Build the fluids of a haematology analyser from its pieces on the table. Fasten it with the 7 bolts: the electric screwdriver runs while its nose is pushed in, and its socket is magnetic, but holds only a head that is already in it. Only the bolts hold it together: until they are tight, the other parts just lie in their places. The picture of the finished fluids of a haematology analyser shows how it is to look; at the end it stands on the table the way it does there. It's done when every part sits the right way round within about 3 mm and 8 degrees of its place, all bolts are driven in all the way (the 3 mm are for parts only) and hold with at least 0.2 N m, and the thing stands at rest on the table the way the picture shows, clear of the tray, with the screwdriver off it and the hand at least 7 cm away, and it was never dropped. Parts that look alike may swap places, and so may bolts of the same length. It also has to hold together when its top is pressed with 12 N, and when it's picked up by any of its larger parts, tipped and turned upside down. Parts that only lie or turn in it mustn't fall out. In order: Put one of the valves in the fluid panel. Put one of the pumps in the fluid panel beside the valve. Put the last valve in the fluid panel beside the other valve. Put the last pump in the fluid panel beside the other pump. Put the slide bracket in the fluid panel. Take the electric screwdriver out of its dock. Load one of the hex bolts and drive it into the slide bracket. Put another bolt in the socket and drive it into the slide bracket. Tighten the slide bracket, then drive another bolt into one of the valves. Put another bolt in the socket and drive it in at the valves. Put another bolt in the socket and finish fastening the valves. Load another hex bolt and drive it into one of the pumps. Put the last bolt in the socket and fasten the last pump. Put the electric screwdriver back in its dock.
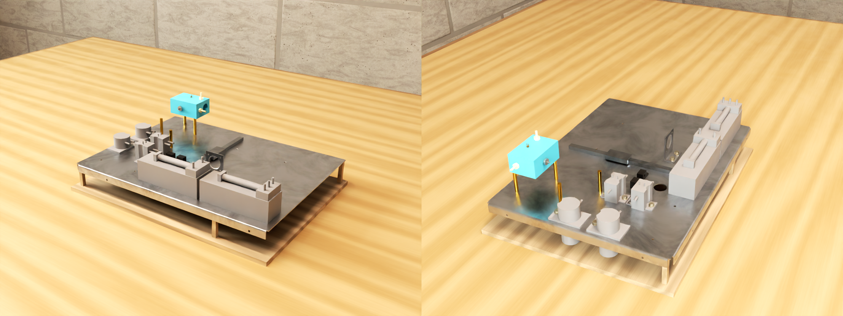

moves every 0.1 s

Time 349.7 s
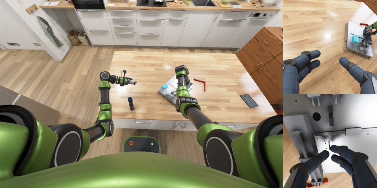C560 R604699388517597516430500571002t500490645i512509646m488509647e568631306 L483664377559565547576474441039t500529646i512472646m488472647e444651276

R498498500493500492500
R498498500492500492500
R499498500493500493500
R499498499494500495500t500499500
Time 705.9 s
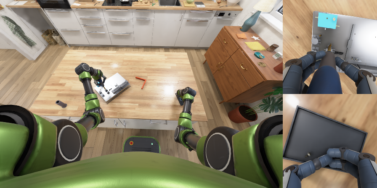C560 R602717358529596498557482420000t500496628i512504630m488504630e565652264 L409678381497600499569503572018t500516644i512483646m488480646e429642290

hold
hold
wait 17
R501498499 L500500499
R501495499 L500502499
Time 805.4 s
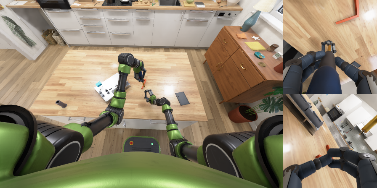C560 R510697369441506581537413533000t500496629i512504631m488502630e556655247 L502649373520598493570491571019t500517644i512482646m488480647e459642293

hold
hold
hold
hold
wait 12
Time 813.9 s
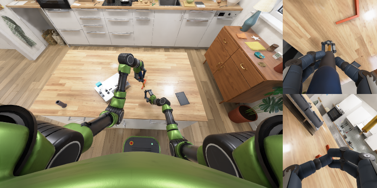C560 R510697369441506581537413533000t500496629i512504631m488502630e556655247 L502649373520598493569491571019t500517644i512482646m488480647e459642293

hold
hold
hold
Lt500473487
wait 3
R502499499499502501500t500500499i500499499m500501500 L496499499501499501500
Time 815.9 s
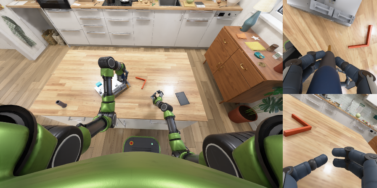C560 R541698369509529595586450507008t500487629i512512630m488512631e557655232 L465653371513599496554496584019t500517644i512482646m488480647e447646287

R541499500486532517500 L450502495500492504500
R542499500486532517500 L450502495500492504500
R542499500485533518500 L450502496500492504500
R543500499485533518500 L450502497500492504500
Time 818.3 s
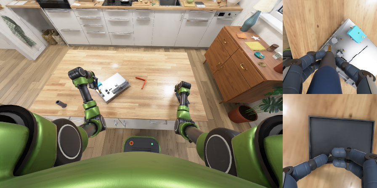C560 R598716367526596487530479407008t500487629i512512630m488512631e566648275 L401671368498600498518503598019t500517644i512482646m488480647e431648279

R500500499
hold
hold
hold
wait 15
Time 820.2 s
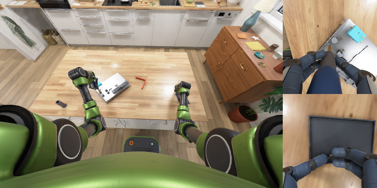C560 R598716367526596487530479407008t500487629i512512630m488512631e566648275 L401671368498600498518503598019t500517644i512482646m488480647e431648279

hold
hold
hold
hold
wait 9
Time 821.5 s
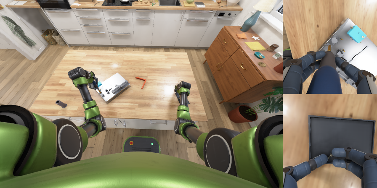C560 R598716367526596487530479407008t500487629i512512630m488512631e566648275 L401671368498600498518503598019t500517644i512482646m488480647e431648279

hold
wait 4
Lt500472486
hold
hold
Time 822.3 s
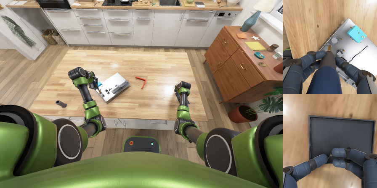C560 R598716367526596487530479407008t500487629i512512630m488512631e566648275 L401671368498600498518503598018t500517644i512482646m488480647e431648279

hold
hold
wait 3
R501500499500499500500
R503500499500497500500 L501499498
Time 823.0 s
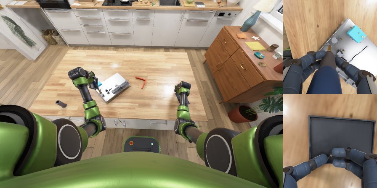C560 R598716367526596487531479407008t500487629i512512630m488512631e566648275 L401671368498600498518503598018t500517644i512482646m488480647e431648279

R503500499501495500500 L502500498
R503501499 L502501498
R501503499 L501502499
R501504499 L501503499
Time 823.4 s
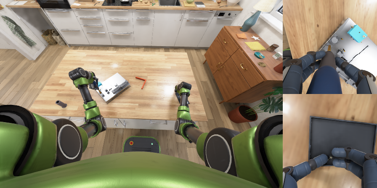C560 R599717367527596489535480408007t500487629i512512630m488512631e567648275 L401672368498600498518503598018t500517644i512482646m488480647e432648278

R500503499 L501505499
Rt500499501 L501507499
Rt500504501i500495500m500495500 L501507499
L501505499
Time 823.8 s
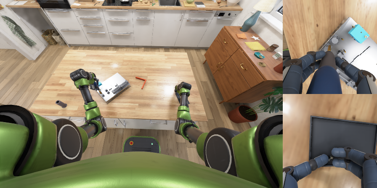C560 R599717368527596489535480408003t500490628i512511631m488511631e567648275 L401675368498600498518503598018t500517644i512482646m488480647e432648278

Rm500495500 L501503499
Rt500504501i500495500m500495500 L501502499
Rt500500501i500499499m500499499 L500502499
R500501499t500502499i500498499m500498499 L500501499
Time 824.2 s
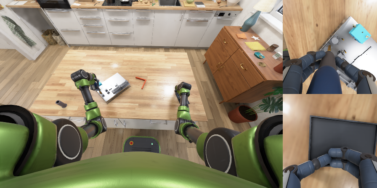C560 R599717368526596489535480408000t500494629i512506630m488506630e567648275 L401676368498600498518503598018t500517644i512482646m488480647e432649277

Rt500504497i500496498m500496498 L500501499
L501500498
L501500498
L501500498
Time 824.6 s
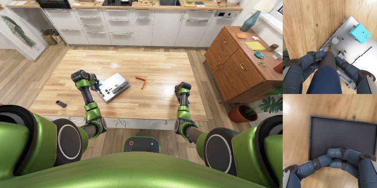C560 R599717368526596489535480408000t500495628i512504629m488505629e567648275 L401677368498600498518503598018t500517644i512482646m488480647e433649277

hold
hold
L500499499
hold
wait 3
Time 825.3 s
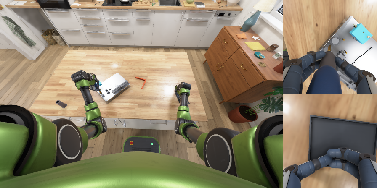C560 R599717368526596489535480408000t500495628i512504629m488505629e567648275 L401677368498600498518503598018t500517644i512482646m488480647e433649276

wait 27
R500498499 L500499499
R501496499 L500501499
R501493499m500497499 L500503499
R501489499 L500504499
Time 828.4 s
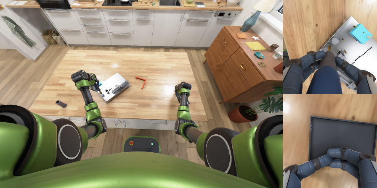C560 R599716368526596489535480408000t500495627i512504629m488504630e567648275 L401677368498600498518502598018t500517644i512482646m488480646e433649276

R499486499t500503499 L500505498
R498483499 L500505498
R496480498
R496477497499500500500 L500504499
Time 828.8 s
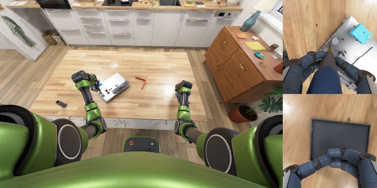C560 R599711368526596489535480408000t500496628i512504629m488504630e566649274 L401678368498600498518502598018t500517644i512482646m488480646e432649277

R495475497i500497499m500497498 L501504499
R495475498 L500505498
R495478498 L500505498
R496482498 L500505498
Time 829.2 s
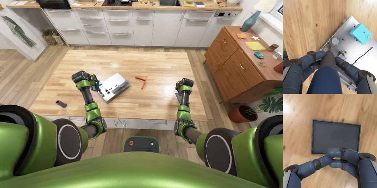C560 R597703367526596488535479409000t500496628i512504630m488504630e565649274 L401678368498600498518502598018t500517644i512482646m488480646e432649277

R498488498t500503498
R499493499 L501505498
hold
Rt500503499 L500506498
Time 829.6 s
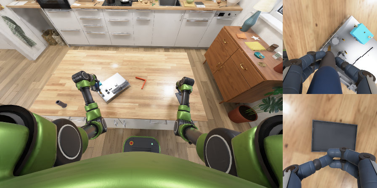C560 R596700367526596488535479409000t500496627i512504630m488504630e565649274 L401679368498600498518502598018t500517644i512482646m488480646e433649276

Rt500501500i500499499m500499499
L500506498
hold
L500507499
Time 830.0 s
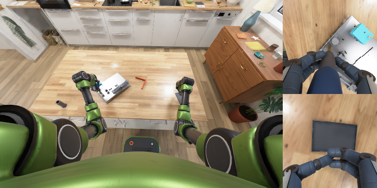C560 R596703369526596488535479408000t500497627i512505630m488504630e565652276 L401682371498600498518502598018t500517644i512482646m488480646e432652279

hold
L500507498
L500507498
L500508498
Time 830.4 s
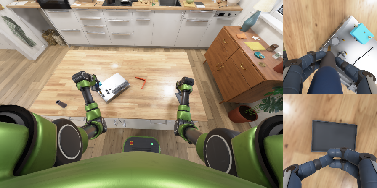C560 R596703369526596488535479408000t500497627i512505630m488504630e565652277 L401682371498600498518502598018t500517644i512482646m488480646e432652280

hold
L500508498
Lm500527488
L500509498
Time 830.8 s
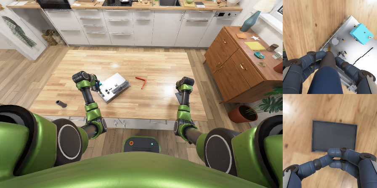C560 R596703369526596488535479408000t500497627i512505630m488504630e565652277 L401682372497600498518502598018t500517644i512482646m488480646e432652280

hold
hold
L500509498
hold
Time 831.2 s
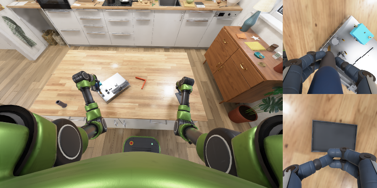C560 R596703369526596488535479408000t500497627i512505630m488504630e565652277 L401682372497600498518502598018t500517644i512482646m488480646e432652280

hold
hold
hold
hold
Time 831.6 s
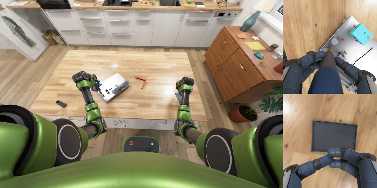C560 R596703369526596488535479408000t500497627i512505630m488504630e565652277 L401682372497600498518502598018t500517644i512482646m488480646e432652280

L500505497
L500498497
L500493497
L500488498
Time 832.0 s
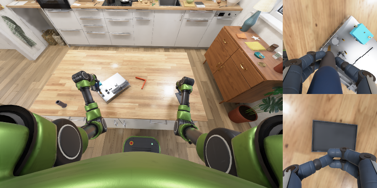C560 R596700367526596488535479409000t500497627i512505630m488504630e565649274 L401678368498600498518502598019t500517644i512482646m488480646e432649277

L500489498
L500488499
hold
L500495499
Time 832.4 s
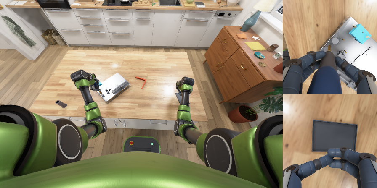C560 R597700366526596488535479409000t500497627i512505630m488504630e565649273 L401676367498600498518503598019t500517644i512482646m488480646e432649277

R500500499
hold
hold
L501498499
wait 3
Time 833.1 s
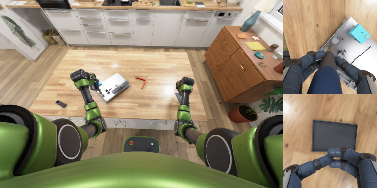C560 R596700366526596488535479409000t500497627i512505630m488504630e565649273 L401675368498600498518503598019t500517644i512482646m488480646e432649277

hold
hold
L500498499
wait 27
Lt500472485
hold
hold
hold
hold
hold
hold
hold
hold
hold
hold
hold
hold
hold
hold
hold
hold
hold
hold
hold
hold
hold
hold
hold
Li500522491
hold
hold
hold
hold
hold
hold
R497499499501498499500 L500496499
R491499499503494496500 L501490499
R483499499505489492500 L501483499
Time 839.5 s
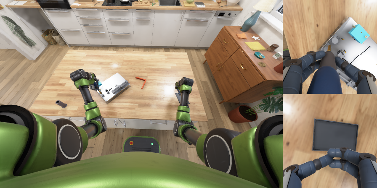C560 R595700366529595491538480410000t500497627i512505630m488504630e565650272 L401674368498600498518503598019t500517644i512482646m488480646e432649277

R475499498507484489500 L501478499
R469498498509480486500 L504474499499502499500
R463498498511476483500 L510469499499506499500
R458498499512473481500 L522468501499511498500
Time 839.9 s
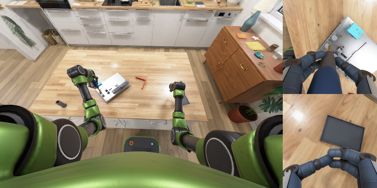C560 R584699367545588510556481419000t500497627i512505630m488504630e560653263 L403665368498600497522503597019t500517644i512482646m488480646e431647280

R456498499512471480500 L536471503499515497500
R456499499513470480500 L548478504498518497500
R456499499513470480500 L555483505498519496500
R456500499513470480500 L558487505498520496500
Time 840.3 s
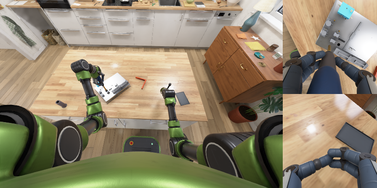C560 R569699368556572541576475440000t500497628i512505630m488504630e557655249 L419658370501600495542504591019t500517644i512482646m488480646e433646285

R456500499513470480500 L559491504498520496500
R457500498513470480500 L559493504498519496500
R457499498513470480500 L559494505498519496500
R458499498513470480500 L559495505498519496500
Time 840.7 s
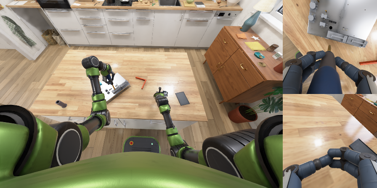C560 R553698368552550570585462464000t500497628i512505630m488504630e557655240 L440656372504600492562504578019t500517644i512482646m488480646e438645288

R458499498513470480500 L559496504499519496500
R458499498513470480500 L559496504499519496500
R458499499513470480500i500498499m500498499 L558496504499519496500
R459499499512471481500t500502499i500497499 L558496504498519496500
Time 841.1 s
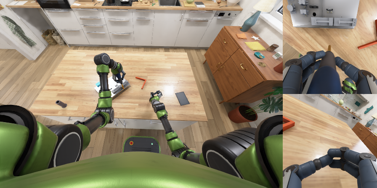C560 R538698369532527591583445487000t500497628i512505630m488504630e559655235 L460655373506599489578502562019t500517644i512482646m488480646e444643293

R461499500512472481500 L558496504498519496500
R463499500511474482500t500501500i500498500 L559496504498518496500
R465498500511475483500 L559496504498518495500
R468497500510476484500 L558496504499518496500
